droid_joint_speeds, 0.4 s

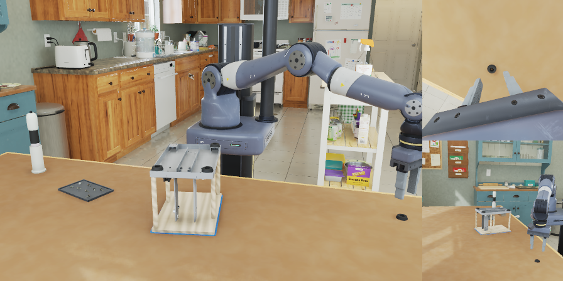R joints -61 81 20 0 79 8, 392 594 78, 0 -1 -100, 80 -60 0, 49. Torso joints 512. Base. Camera 1422 395 484, -92 -29 -28, -30 95 0

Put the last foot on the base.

[0.00, 0.03, 0.01, -0.01, -0.05, -0.01, 0.55, 0.000, 0.000, 0.000, 0.000]
